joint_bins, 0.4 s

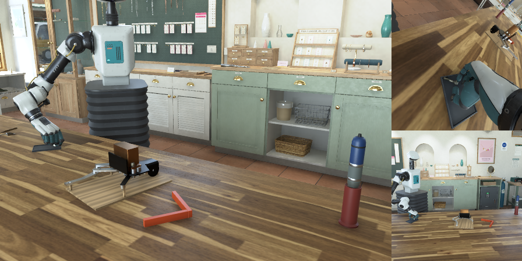R joints -4 41 116 67 -79 -37, 363 -287 4, -12 1 -99, 55 83 -6, 7, tips 17 31 106, 18 63 108, 6 43 74, -10 40 66, -21 39 60. Torso joints 308. Base. Camera 1896 -6 474, -94 22 -27, 23 97 0

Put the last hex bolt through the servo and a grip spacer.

107 138 140 110 160 173 18 128 128 128 128 128 128 128 128 128 128 128 128 128 128 128 128 128 128 128
